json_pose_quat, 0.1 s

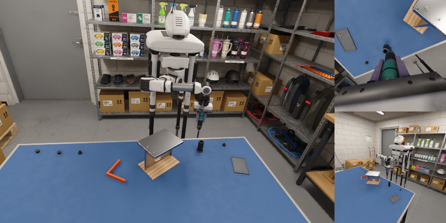R 632 129 1043, 0 1 -100, -19 -98 -1, 32. Base. Camera 1649 -239 1700, -86 12 -50, 10 99 7
{"arm": {"position": [0.632, 0.129, 1.043], "rotation": [0.003, -0.996, 0.093, 0.002], "gripper": 0.032}, "base": [0.000, 0.000, 0.000]}

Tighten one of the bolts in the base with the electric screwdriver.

{"arm": {"position": [0.654, 0.085, 1.069], "rotation": [0.006, -0.985, 0.173, 0.000], "gripper": 0.000}}
